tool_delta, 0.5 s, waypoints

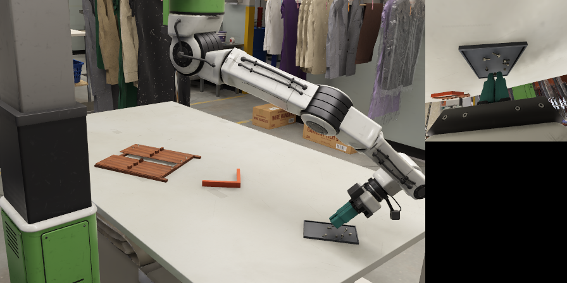R 361 605 1138, -71 71 1, -2 0 -100, 6. Base. Camera 644, 1 32 95, 100 -3 0

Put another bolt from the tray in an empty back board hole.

R446466514482547469494 B500500500
